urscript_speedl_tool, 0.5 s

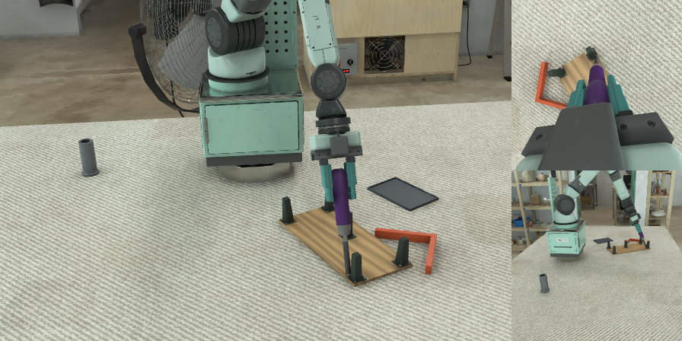R 139 682 1332, 6 91 -41, -99 1 -14, 35. Camera 840, -2 42 91, 100 4 0

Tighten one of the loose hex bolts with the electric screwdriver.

speedl(in_tool([0.007, 0.008, -0.022, 0.00, 0.01, 0.00]), a=5)
rq_move(254)
